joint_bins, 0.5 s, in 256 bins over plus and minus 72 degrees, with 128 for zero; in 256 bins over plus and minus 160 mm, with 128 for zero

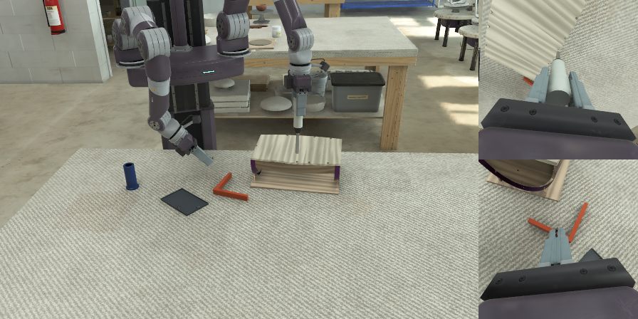R joints -14 67 25 108 -45 -57 141, 344 17 112, 22 66 -72, 97 -8 22, 2. L joints 17 25 31 86 0 38 -110, 456 310 307, -1 -1 -100, 100 -5 -1, 34. Torso joints 855. Base. Camera 1728 -164 841, -87 18 -46, 23 97 -4

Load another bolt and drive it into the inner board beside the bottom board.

128 132 126 127 116 122 152 12 128 128 128 128 128 128 128 65 128 128 128 128
